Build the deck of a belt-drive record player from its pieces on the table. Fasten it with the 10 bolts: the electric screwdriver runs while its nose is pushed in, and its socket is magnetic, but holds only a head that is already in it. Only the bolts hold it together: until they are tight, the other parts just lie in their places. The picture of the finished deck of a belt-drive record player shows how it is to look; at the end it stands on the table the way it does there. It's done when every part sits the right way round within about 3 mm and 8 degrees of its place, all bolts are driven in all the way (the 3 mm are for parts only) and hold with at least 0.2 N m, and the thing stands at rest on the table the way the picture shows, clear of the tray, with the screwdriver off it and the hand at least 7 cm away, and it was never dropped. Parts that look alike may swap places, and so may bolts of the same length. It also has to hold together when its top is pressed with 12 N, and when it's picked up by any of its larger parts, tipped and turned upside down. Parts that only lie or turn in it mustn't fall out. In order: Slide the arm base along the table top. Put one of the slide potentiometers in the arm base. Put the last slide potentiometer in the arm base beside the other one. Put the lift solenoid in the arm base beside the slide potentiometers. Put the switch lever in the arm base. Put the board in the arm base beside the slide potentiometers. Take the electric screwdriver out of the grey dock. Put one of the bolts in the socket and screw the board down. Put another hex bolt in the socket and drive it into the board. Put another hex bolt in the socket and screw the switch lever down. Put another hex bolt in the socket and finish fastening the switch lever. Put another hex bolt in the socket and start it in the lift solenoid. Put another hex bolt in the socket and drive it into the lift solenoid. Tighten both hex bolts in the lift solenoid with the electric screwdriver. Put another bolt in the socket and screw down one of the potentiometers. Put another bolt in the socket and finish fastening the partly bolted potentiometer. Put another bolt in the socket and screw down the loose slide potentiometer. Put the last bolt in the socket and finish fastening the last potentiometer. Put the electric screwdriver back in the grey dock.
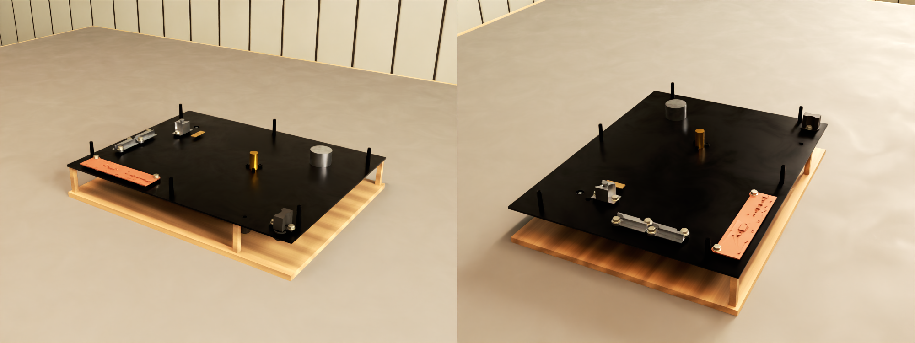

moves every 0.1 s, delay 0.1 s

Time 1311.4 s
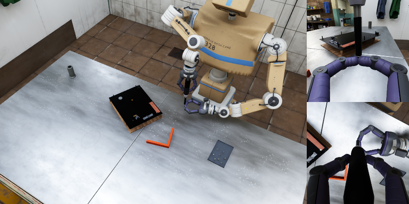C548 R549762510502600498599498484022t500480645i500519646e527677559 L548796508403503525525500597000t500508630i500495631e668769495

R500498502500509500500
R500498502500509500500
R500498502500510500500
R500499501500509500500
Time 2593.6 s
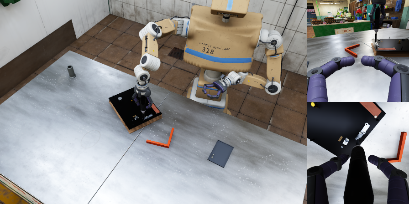C548 R487772489500600498592499461038t500473646i500527646e498691543 L578778514417503444444500583010t500514630i500487631e687783537

R501499501
R501500501
hold
R501500502
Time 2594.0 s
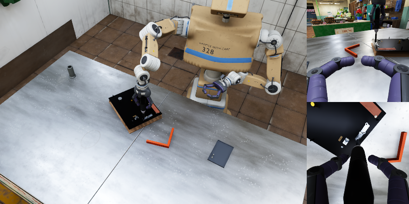C548 R487772489500600498592499461038t500473646i500527646e498691542 L578778514417503444444500583010t500514630i500487631e687783537

hold
hold
hold
hold
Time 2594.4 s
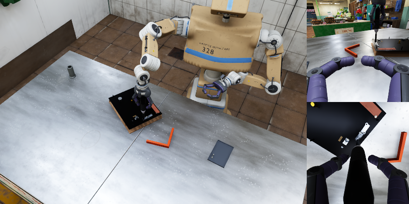C548 R487772489500600498592499461038t500473646i500527646e498691543 L578778514417503444444500583010t500514630i500487631e687783537

hold
hold
hold
hold
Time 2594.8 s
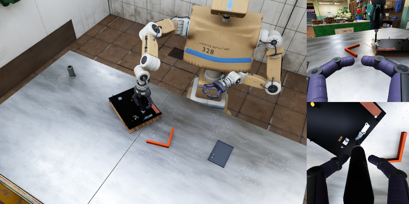C548 R487772489500600498592499461038t500473646i500527646e498691543 L578778514417503444444500583010t500514630i500487631e687783537

hold
hold
hold
hold
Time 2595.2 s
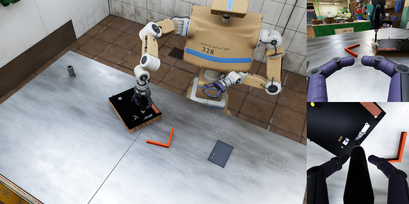C548 R487772489500600498592499461038t500473646i500527646e498691543 L578778514417503444444500583010t500514630i500487631e687783537

hold
hold
hold
hold
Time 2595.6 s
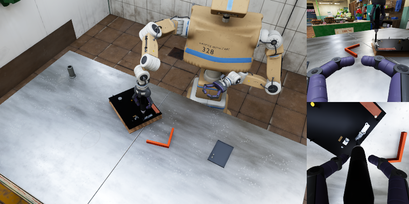C548 R487772489500600498592499461038t500473646i500527646e498691543 L578778514417503444444500583010t500514630i500487631e687783537

hold
hold
hold
hold
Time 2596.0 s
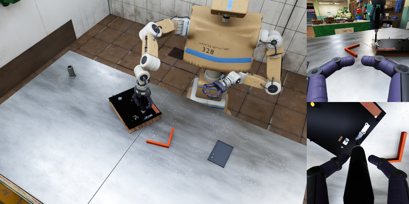C548 R487772489500600498592499461038t500473646i500527646e498691543 L578778514417503444444500583010t500514630i500487631e687783537

hold
hold
hold
hold
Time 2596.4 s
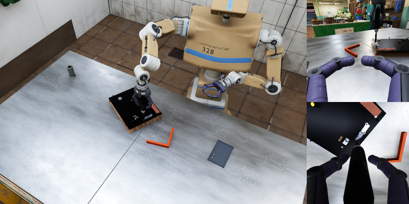C548 R487772489500600498592499461038t500473646i500527646e498691543 L578778514417503444444500583010t500514630i500487631e687783537

hold
hold
hold
hold
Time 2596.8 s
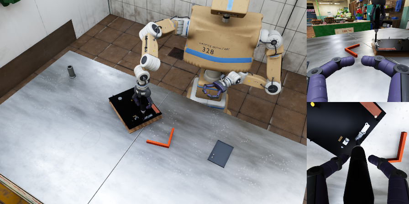C548 R487772489500600498592499461038t500473646i500527646e498691543 L578778514417503444444500583010t500514630i500487631e687783537

hold
hold
hold
hold
